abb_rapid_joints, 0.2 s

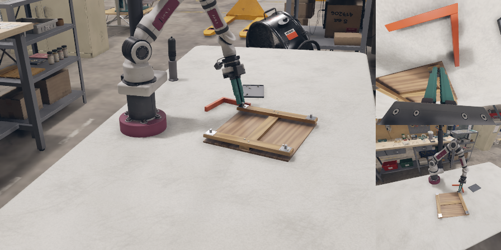R joints -50 40 112 -50 40 111, 310 232 804, 28 -23 -93, 61 79 -1, 6. Camera 624 -1317 1419, -30 86 -41, 95 31 -4
MoveAbsJ [-50.0,39.7,111.6,-50.3,40.4,111.2], vmax, fine, tool0;
g_MoveTo 6.1;

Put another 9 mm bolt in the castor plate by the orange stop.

g_MoveTo 0.3;
